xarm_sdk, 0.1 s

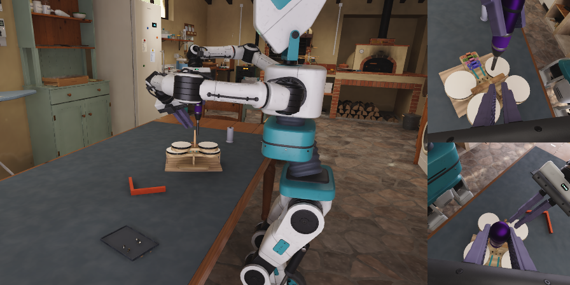R 449 -64 1077, -29 54 -79, 88 48 0, 35. L 464 19 989, -28 -61 -74, -95 7 30, 13. Base. Camera -5 1240 1311, 27 -92 -29, -96 -29 4
right.set_servo_cartesian([449.1, -64.4, 1076.5, 179.9, -37.7, 118.8])
right.set_gripper_position(231)
left.set_servo_cartesian([463.7, 18.9, 988.7, 158.3, -36.9, -81.0])
left.set_gripper_position(84)
base.move(0.0, 0.0, 0.0)

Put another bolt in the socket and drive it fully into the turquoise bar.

right.set_servo_cartesian([482.0, -99.8, 1060.1, 180.1, -37.5, 111.1])
right.set_gripper_position(166)
left.set_servo_cartesian([506.8, -13.8, 974.2, 165.3, -31.6, -75.9])
base.move(-0.1, 0.0, 0.0)
